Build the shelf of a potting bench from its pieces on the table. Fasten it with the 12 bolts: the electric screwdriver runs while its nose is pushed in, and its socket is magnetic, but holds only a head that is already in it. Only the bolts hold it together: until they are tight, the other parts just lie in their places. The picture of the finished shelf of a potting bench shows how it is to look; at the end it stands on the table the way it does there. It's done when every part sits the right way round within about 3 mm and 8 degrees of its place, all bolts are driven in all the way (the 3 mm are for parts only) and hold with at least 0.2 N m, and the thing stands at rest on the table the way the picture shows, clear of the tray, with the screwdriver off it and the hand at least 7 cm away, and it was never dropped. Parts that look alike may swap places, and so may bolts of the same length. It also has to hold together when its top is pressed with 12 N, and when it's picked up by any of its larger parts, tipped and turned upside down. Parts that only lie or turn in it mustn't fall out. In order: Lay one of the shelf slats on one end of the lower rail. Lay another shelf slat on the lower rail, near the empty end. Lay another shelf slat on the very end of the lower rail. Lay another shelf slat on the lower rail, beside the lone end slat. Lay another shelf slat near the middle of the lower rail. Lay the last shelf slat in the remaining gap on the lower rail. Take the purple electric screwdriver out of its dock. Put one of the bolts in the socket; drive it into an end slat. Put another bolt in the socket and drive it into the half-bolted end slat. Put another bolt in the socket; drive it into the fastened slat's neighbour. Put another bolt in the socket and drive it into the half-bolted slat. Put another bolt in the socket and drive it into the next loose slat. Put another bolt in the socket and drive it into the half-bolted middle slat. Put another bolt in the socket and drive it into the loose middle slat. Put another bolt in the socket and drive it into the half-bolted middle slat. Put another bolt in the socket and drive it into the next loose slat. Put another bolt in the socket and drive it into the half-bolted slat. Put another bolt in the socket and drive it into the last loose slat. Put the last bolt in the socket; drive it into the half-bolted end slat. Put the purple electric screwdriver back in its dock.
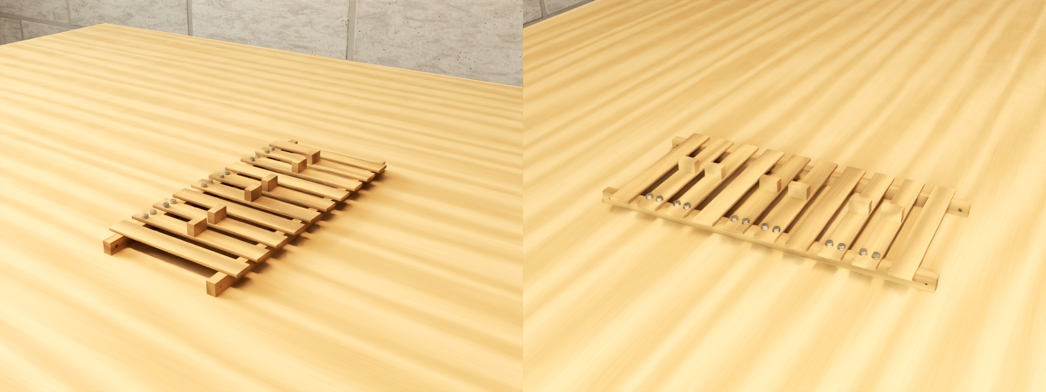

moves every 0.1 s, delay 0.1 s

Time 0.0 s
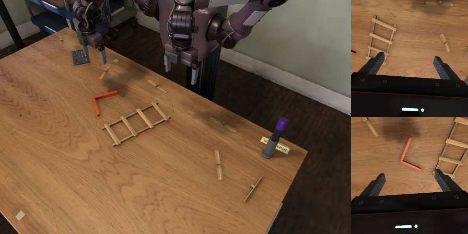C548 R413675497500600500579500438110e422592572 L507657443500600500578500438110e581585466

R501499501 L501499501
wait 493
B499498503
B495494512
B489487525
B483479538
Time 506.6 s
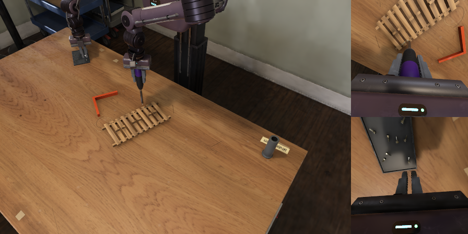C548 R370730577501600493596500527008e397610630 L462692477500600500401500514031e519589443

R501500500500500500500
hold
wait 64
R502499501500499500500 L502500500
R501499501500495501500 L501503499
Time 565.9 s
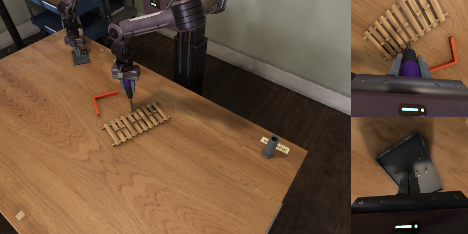C548 R356739591499600493600500491001e394611626 L450699469500600500401500513031e512596444

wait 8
L501499500
L501500500
L501500500
L501500500
L501500500
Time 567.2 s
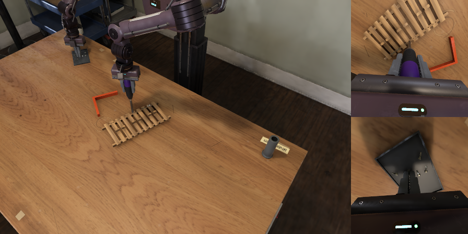C548 R356739591499600493600500491001e394611626 L450699469500600500401500513031e512596444

L502500501
L502500501
L501500500
L501500500
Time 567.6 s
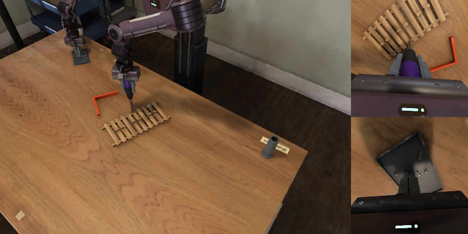C548 R356739591499600493600500491001e394611626 L450700469500600500401500513031e512596444

hold
hold
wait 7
L501499500
hold
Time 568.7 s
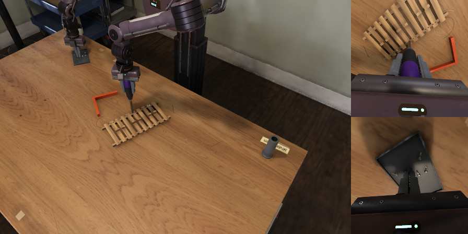C548 R356739591499600493600500491001e394611626 L450700469500600500401500513031e512596444

L501499499
L501499499
hold
L501499500
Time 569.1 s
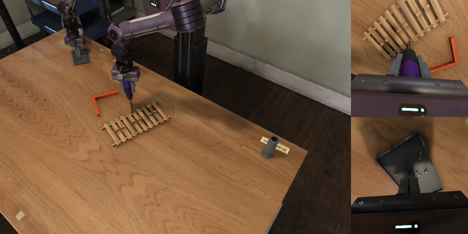C548 R356739591500600493600500491001e394611626 L450700469500600500401500514031e512596444

hold
L502499501
hold
hold
hold
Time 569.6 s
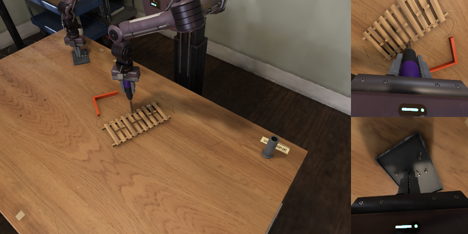C548 R356739591499600493600500491001e394611626 L450700469499600500401499513031e512596444

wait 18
R501498500
R501494500 L502500501
R502489498500499501500 L502501501
R508483493499495502500 L502502501
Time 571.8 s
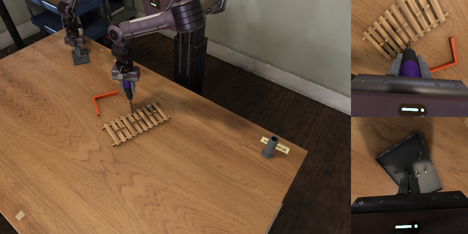C548 R356738591500600493600500491001e394611627 L450700469500600500401500513031e512596444

R515481486497490502500 L502503501
R522484478495484504500 L502503500
R529488471494479505500
R533492468494477506500
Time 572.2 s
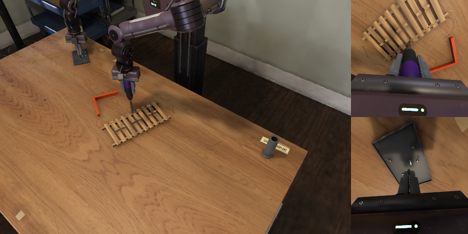C548 R361731585497599489600504506001e396604629 L450700469499600500401500513031e512597444

R533494467494477507500
R532495468495477508500
R533496468495477508500
R533497467495478508500
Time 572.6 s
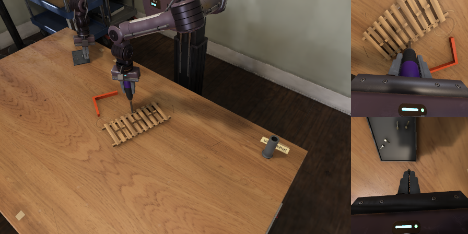C548 R375728571492597479591516539001e397601629 L450700469499600500401500513031e512597444

R532498468495478509500
R532498468495478510500
R532498468495478510500 L502502501
R531498468496478511500
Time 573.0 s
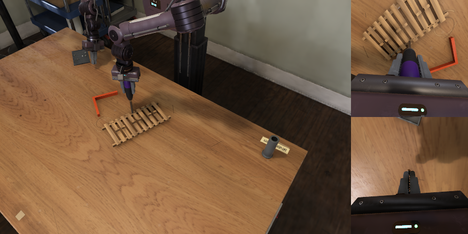C548 R389728556488594469569531565001e396605628 L450700469500600500401500513031e512597444

R532498468496478512500
R532498468496479512500
R532498468497479513500
R532498467497480514500
